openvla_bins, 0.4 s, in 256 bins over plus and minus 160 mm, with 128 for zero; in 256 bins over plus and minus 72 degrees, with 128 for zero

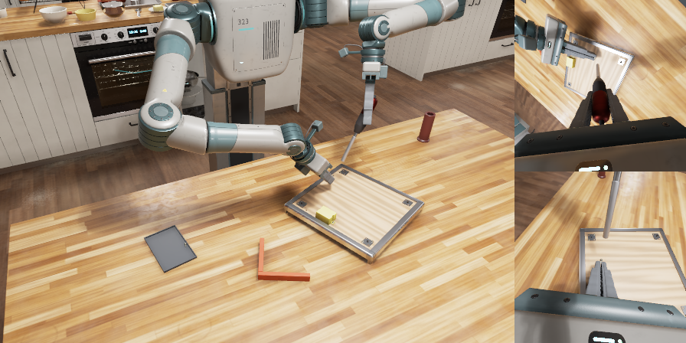R 225 22 1244, 53 41 74, 56 48 -67, 2. L 331 -155 1191, -2 97 23, 27 -22 94, 32. Camera 820, 0 -81 -58

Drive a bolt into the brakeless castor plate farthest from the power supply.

134 117 122 129 129 127 3 125 133 128 127 128 129 46
